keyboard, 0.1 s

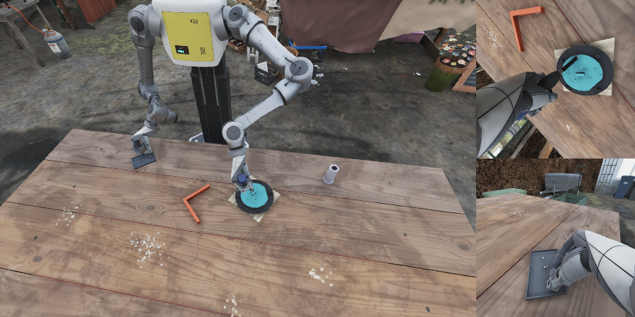R -510 849 725, 7 85 -52, -100 3 -8, 3, tips 17 37 122, 19 65 124, 7 47 80, -11 43 72. L 56 718 441, 76 46 -46, 63 -70 33, 0, tips 25 -81 122, 25 -85 102, 6 -55 86, -12 -46 82. Base. Camera 870, -2 78 63, 100 2 0

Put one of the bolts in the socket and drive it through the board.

L> r2 w3 k2
